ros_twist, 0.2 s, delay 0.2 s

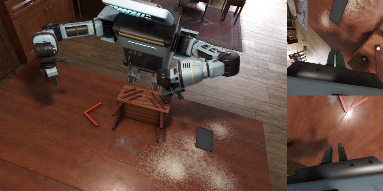R 524 -365 237, 0 -1 -100, 67 74 -1, 18. L 340 303 209, -28 55 -78, 16 -78 -61, 6. Base. Camera 1159 258 1019, -67 -14 -73, -30 95 9

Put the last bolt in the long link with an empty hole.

right_twist: {linear: {x: 0.000, y: 0.000, z: 0.000}, angular: {x: 0.00, y: 0.00, z: 0.00}}
right_gripper: {position: 0.018}
left_twist: {linear: {x: -0.023, y: -0.222, z: -0.001}, angular: {x: -0.55, y: 0.76, z: -0.89}}
left_gripper: {position: 0.000}
cmd_vel: {linear: {x: 0.000, y: 0.000}, angular: {z: 0.00}}
